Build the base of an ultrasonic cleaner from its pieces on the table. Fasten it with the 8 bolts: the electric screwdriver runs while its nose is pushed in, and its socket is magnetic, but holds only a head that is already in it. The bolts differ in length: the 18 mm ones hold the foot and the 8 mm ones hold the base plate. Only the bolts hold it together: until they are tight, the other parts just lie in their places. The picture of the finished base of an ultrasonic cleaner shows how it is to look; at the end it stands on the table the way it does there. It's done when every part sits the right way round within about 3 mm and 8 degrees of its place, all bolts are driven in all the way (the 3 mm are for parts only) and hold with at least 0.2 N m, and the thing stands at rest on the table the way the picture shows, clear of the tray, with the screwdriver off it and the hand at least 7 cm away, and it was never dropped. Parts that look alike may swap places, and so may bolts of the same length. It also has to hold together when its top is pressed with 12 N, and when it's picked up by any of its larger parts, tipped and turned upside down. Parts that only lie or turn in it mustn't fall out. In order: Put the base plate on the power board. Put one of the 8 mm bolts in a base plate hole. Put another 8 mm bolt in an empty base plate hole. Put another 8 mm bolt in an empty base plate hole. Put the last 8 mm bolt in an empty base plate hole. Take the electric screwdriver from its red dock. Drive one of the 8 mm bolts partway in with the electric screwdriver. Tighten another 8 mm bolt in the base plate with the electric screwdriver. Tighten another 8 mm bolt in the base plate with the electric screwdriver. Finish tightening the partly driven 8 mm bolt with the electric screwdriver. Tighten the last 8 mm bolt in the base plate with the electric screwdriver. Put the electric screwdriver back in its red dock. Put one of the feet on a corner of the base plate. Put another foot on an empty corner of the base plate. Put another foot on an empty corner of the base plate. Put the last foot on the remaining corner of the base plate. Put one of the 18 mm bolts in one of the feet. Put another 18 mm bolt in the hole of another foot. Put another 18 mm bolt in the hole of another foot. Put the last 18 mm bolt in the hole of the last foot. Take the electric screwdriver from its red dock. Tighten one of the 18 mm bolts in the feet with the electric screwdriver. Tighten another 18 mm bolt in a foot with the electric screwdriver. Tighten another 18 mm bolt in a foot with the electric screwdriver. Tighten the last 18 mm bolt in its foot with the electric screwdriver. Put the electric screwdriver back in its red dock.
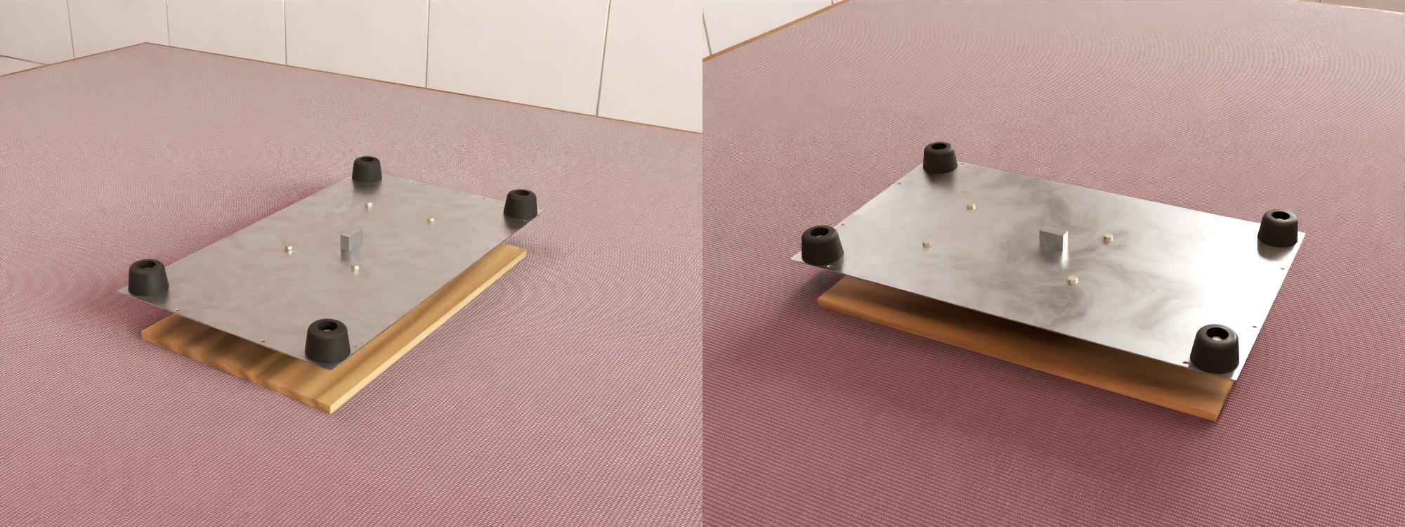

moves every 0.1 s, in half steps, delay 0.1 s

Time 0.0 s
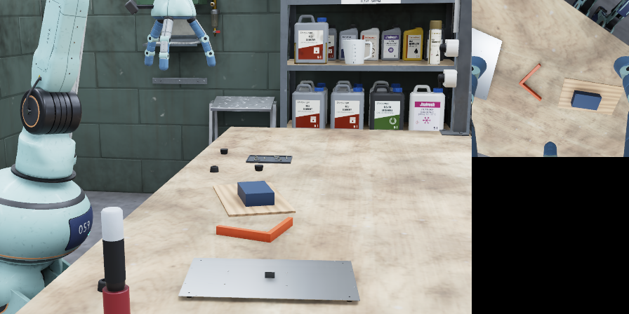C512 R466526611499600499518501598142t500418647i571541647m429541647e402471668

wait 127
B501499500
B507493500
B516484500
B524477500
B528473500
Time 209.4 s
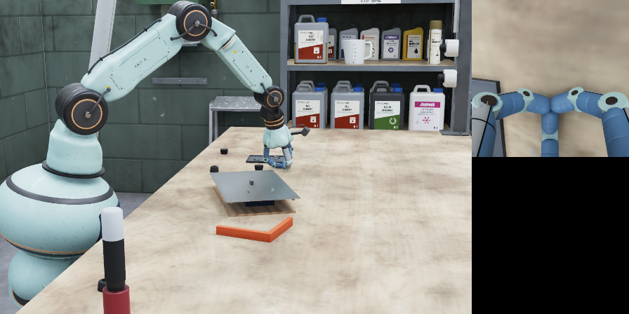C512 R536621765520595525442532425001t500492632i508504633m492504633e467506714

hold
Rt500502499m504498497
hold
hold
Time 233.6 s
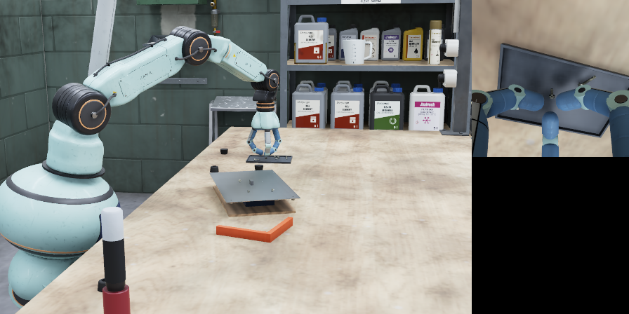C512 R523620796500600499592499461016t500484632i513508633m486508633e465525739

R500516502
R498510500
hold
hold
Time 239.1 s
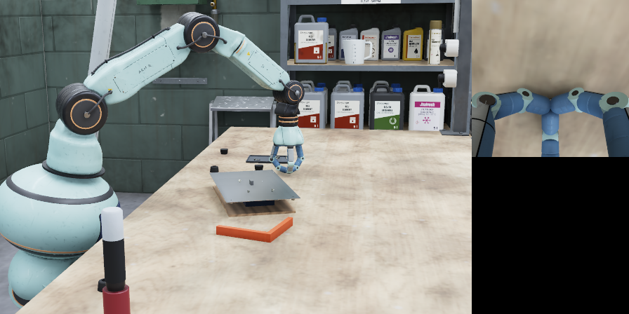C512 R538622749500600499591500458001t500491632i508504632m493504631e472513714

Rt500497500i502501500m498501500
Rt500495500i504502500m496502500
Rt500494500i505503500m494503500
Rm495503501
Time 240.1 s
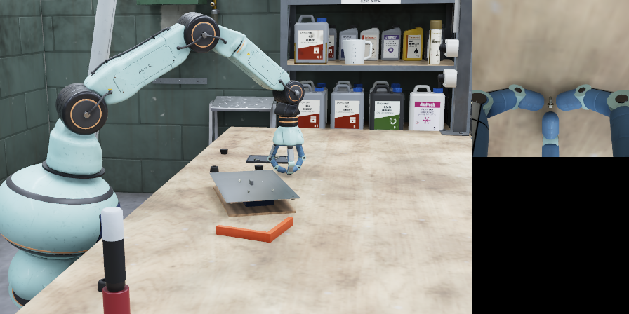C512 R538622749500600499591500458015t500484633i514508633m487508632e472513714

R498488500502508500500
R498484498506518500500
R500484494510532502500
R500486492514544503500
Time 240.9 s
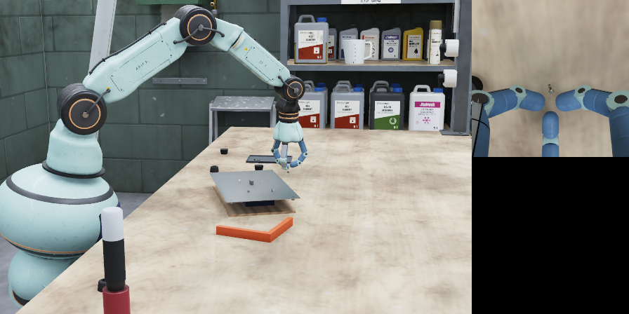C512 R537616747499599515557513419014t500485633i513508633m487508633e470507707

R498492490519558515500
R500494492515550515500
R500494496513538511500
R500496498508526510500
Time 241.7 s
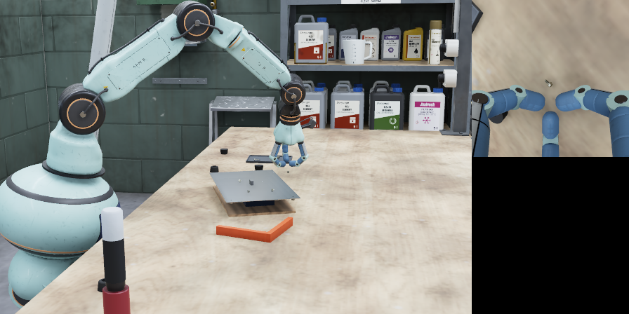C512 R536614746497595532508532406014t500485633i513508633m487508633e470505702

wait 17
R500502502
R502508506
R505516512500502500500
R505522518
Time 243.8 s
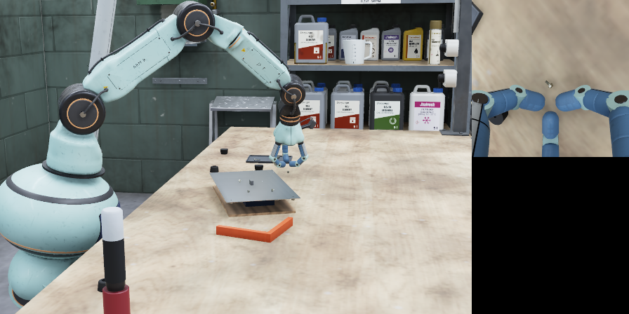C512 R537615746497595532508532406014t500485633i513508633m487508633e471507703

R505526518500502500500
R502526510
R500520504500502500500
R500512502
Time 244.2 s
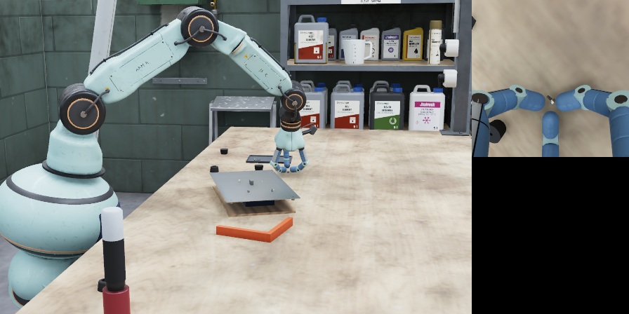C512 R538621749498595532507532405014t500485633i513508633m487508633e473510704

R500506500
R500506500
Ri501500501
hold
Ri501501501
hold
Rt500505500i497498501m504499501
Ri496498501m504498501
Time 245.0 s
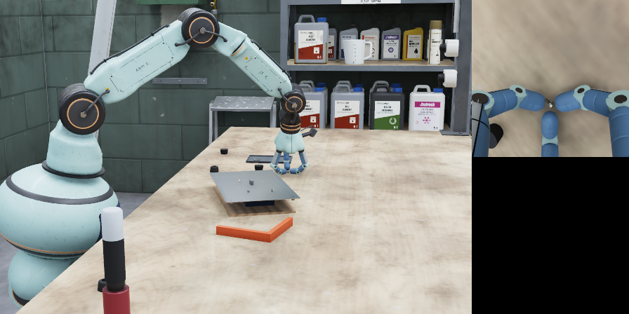C512 R538621749498595532506532405012t500486633i512507632m488507632e473510705

Rt500505500
Rt500505500i496498501m504498501
Rt500505500i496498500m504498500
Rt500499500i498500500m502500500
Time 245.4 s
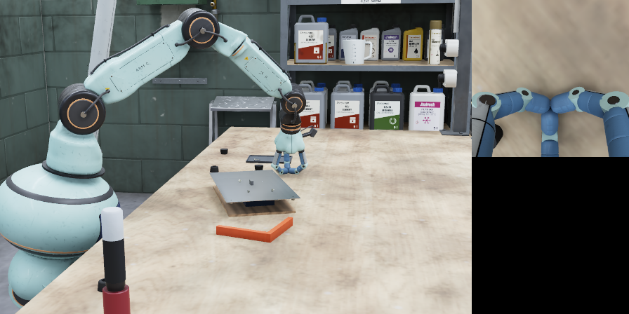C512 R538621749498595532506532405002t500492633i508504633m492504633e473510705

R500504500500500500500t500501499i497499498m502499498
Rt500502498i496498497m504498497
R498504502i497499497m503499497
Rt500502499
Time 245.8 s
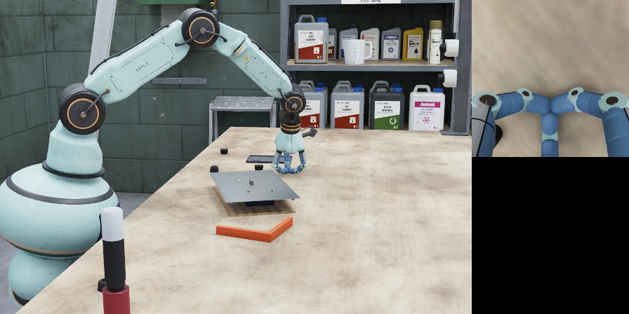C512 R538621749498595532506532405001t500492632i508504632m492504632e473510705

hold
Rt500501500
Ri497498498m503498498
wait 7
R500502500
R500500500m504498498
R500498500i496498498
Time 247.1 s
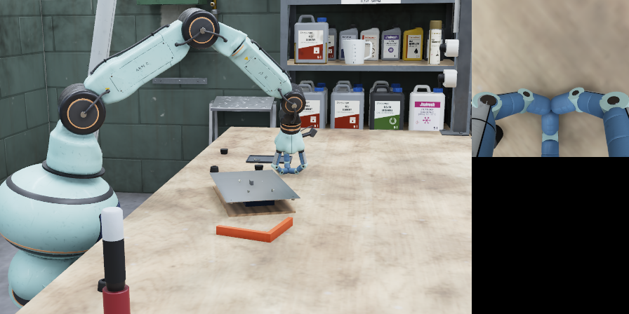C512 R538621750498595532506532405001t500492632i508504632m492504632e473510705

R500492500
R500486500
R500482500t500501500
R500478500t500501499i497499498
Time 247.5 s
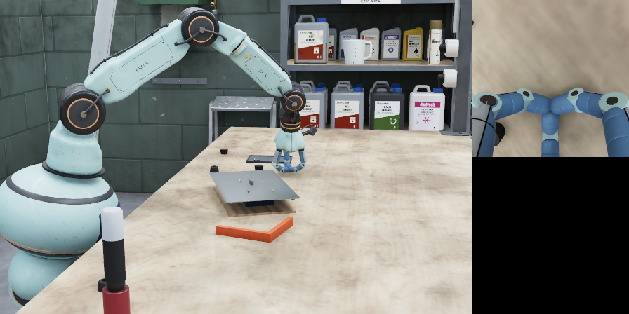C512 R538619750498595532506532405000t500492632i507504632m493504632e472509704

R500480500
R500484500
Rm502499498
hold
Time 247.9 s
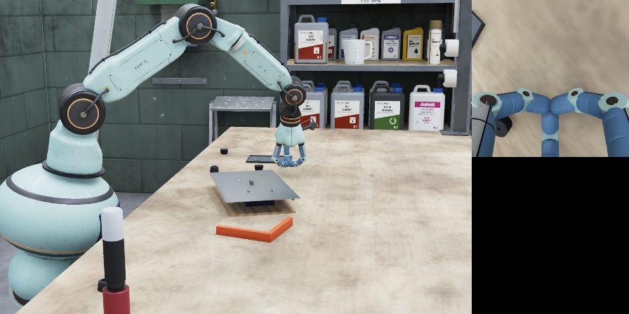C512 R538615749498595532506532405000t500492632i507504632m493504632e471507704

hold
hold
Rt500502499i497498498m503498498
hold
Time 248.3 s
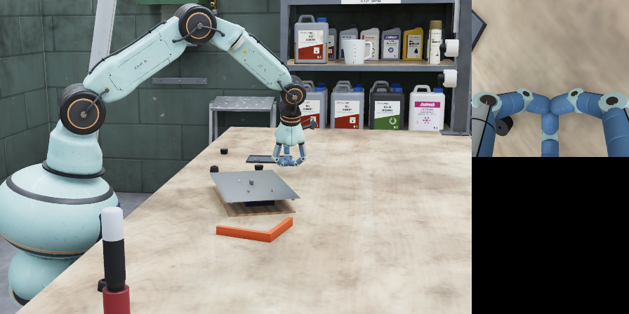C512 R538616750498595532506532405000t500492632i507504632m493504631e471507704

hold
R500498496
R497492488498504500500
R493482478496508502500
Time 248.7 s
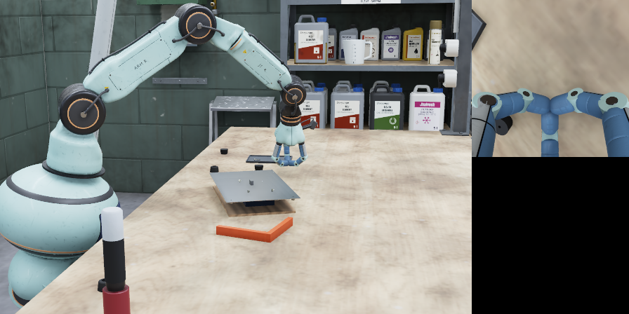C512 R537615748498595531505531405000t500492632i507504632m493503632e471507703

R486470465494512504500
R482460451492518506500
R479452437490522506500
R475452425488524507500
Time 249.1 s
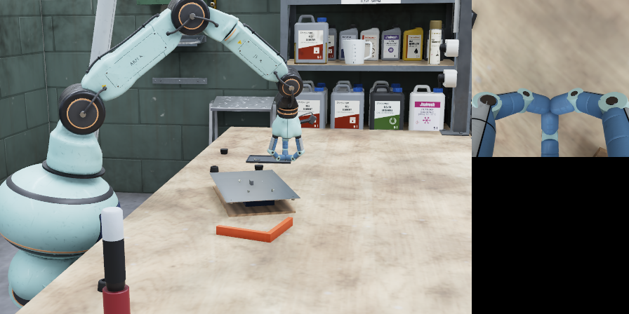C512 R534607738499596526492526404000t500492632i507504632m493503632e465499699

R470460417486526507500i498498498
R468470415484528507500
R470482411484528507500
R470492411486530505500
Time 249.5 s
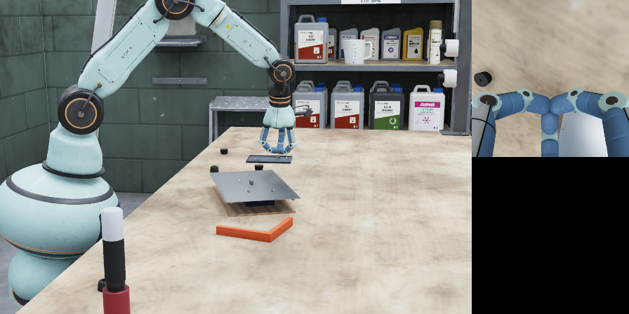C512 R527600719499599517471516406000t500492632i507503632m493503632e457490692

R470496409486530505500
R468498411484530505500
R468502409484532503500
R472506413486530503500
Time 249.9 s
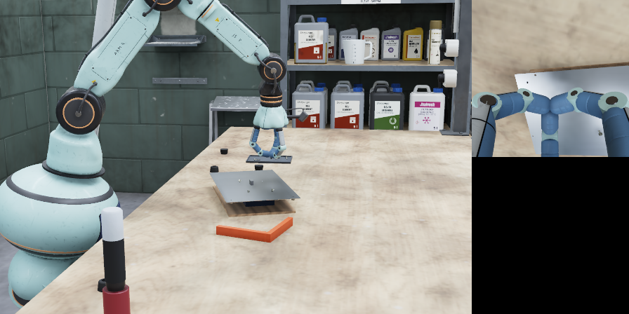C512 R520599699500600507449506414000t500492632i507503632m493503632e451485687

R475510423486526503500
R481514443490518500500m502499499
R488514462492512500500
R493510478494508500500
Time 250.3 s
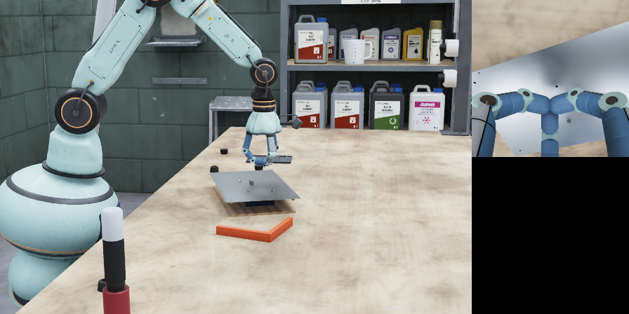C512 R516602686500600500437500422000t500492632i507503632m493503632e449484683

R498506492
hold
hold
hold
hold
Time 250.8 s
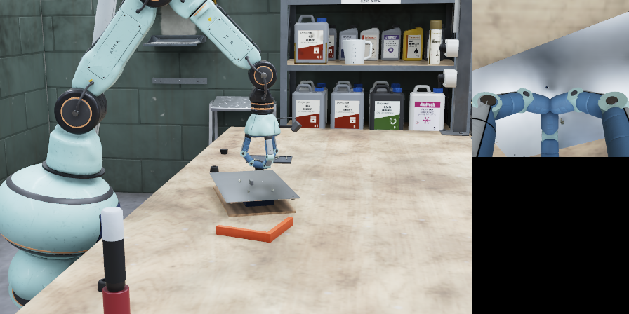C512 R516603685500600499436499423000t500492632i507503632m493503632e449484683

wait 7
R500502500
R500506500
R498512500m502498499
R496518500
R496522500
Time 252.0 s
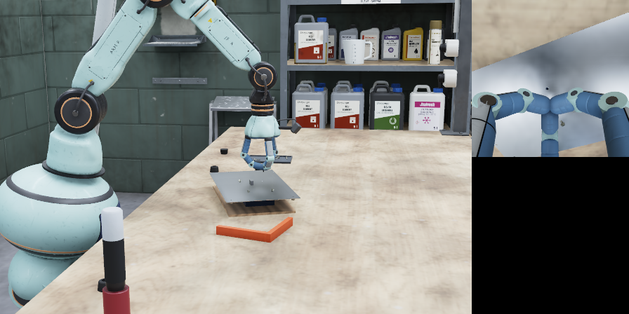C512 R516605685500600499436499423000t500492632i507503632m493503632e451485683

R500522500
R500518500i497499499m502499498
R500512500
R500506500
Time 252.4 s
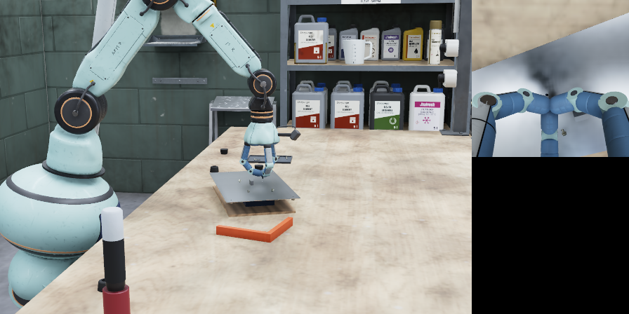C512 R515609685500600499436499423000t500492632i507503632m493503632e453486683

hold
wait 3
Ri498499498
R502502500
R502504502
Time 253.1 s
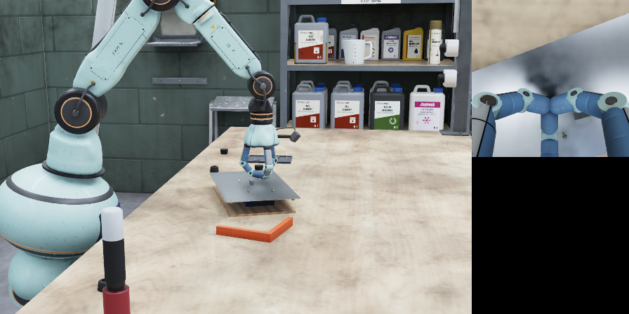C512 R515610685500600499436499423000t500492632i507503632m493503632e453486683

R500504502
hold
hold
hold
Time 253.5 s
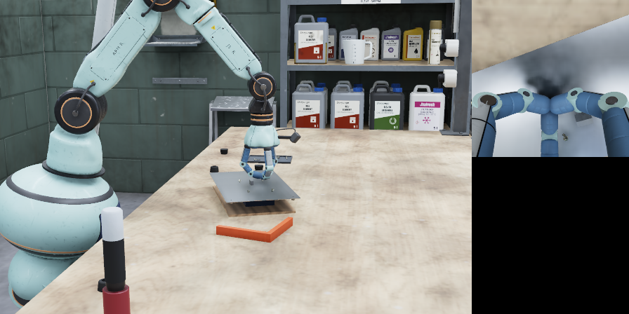C512 R515610685500600499436499423000t500492632i507503632m493503632e453487683

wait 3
R500502500
hold
R500502500
hold
hold
